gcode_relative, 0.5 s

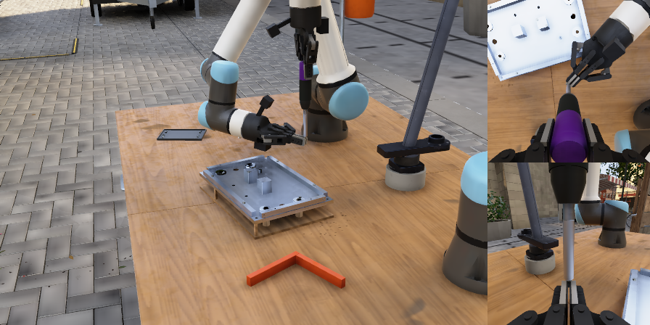R 255 -116 872, -71 70 -11, 70 71 0, 2. L 237 -100 1064, -2 0 -100, -6 -100 0, 31. Camera 708 1235 1393, -21 -90 -38, -97 24 -4

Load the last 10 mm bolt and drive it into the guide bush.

T1 G91 G1 X0.0 Y0.0 Z0.0 A0.0 B0.0 C0.0 S0.1
T2 G91 G1 X-1.3 Y0.2 Z0.0 A-0.1 B0.0 C22.6 S0.0
